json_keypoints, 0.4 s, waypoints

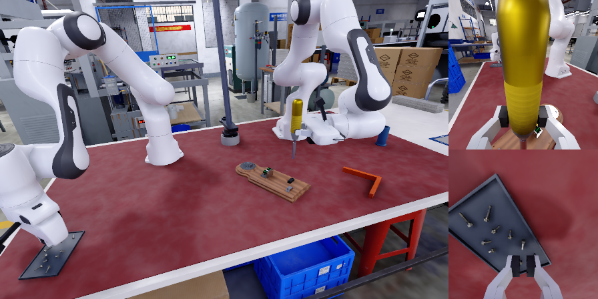R 509 -704 35, 0 0 -100, -66 -75 0, 8. L 462 105 223, -26 -96 0, -96 26 0, 34. Camera 1099 -321 519, -87 22 -44, 28 96 -6
{"right": {"points": [509.0, -704.8, 155.2, 518.1, -693.9, 35.2, 499.7, -714.9, 35.2]}, "left": {"points": [493.5, 220.9, 223.1, 436.0, 112.2, 222.9, 487.7, 98.1, 222.7]}}

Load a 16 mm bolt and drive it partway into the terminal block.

{"right": {"points": [508.6, -704.5, 152.9, 517.9, -693.4, 32.9, 499.2, -715.5, 32.9]}, "left": {"points": [493.5, 220.7, 223.7, 452.2, 107.6, 223.5, 471.5, 102.3, 223.4]}}
